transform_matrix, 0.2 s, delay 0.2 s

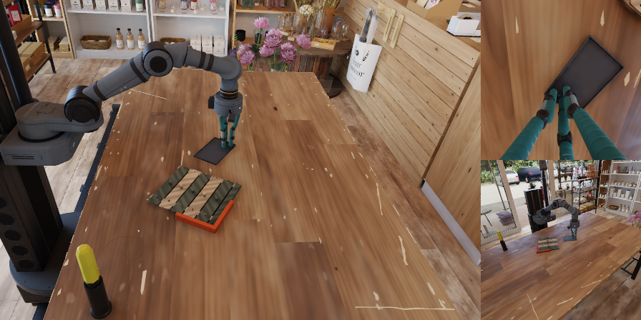R 688 60 19, 0 0 -100, -67 -74 0, 16. Base. Camera 624 -1090 802, 9 80 -60, 100 -6 6
matrix: 0.744 -0.668 0.000 0.688 -0.668 -0.744 -0.004 0.060 0.002 0.003 -1.000 0.019; gripper: 0.016
base: 0.000 0.000 0.000

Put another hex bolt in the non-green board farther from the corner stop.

matrix: 0.744 -0.668 0.001 0.689 -0.668 -0.744 -0.003 0.060 0.003 0.002 -1.000 0.015
